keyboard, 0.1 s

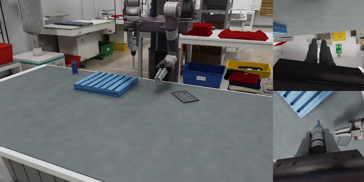R -18 245 1261, 0 100 0, 76 0 65, 33. L 123 434 1237, -48 44 -76, 75 -24 -62, 12. Base. Camera 532, 0 38 92, 100 0 0

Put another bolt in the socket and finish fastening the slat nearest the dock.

R> a22 f4 w4 q2 x33 L> d10 f4 s6 i2 l5
